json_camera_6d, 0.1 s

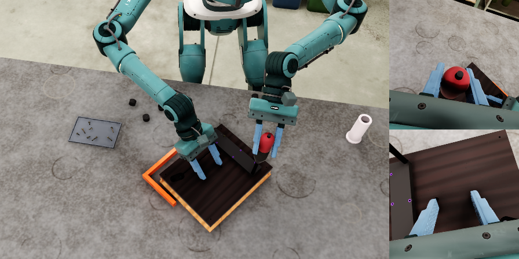R 43 109 1124, 41 79 45, -71 59 -38, 56. L 169 51 955, -17 98 12, -98 -18 5, 34. Base. Camera 1830, 0 -54 -84
{"right": {"position": [0.043, 0.109, 1.124], "rotation": [0.568, 0.166, -0.806, -0.714, 0.587, -0.382], "gripper": 0.056}, "left": {"position": [0.169, 0.051, 0.955], "rotation": [-0.066, 0.106, -0.992, -0.983, -0.178, 0.046], "gripper": 0.034}, "base": [0.000, 0.000, 0.000]}

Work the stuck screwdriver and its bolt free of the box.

{"right": {"position": [0.043, 0.119, 1.140], "rotation": [0.580, 0.188, -0.793, -0.714, 0.585, -0.385], "gripper": 0.056}, "left": {"position": [0.176, 0.054, 0.957], "rotation": [-0.040, 0.091, -0.995, -0.983, -0.184, 0.022], "gripper": 0.010}, "base": [0.000, 0.000, 0.000]}
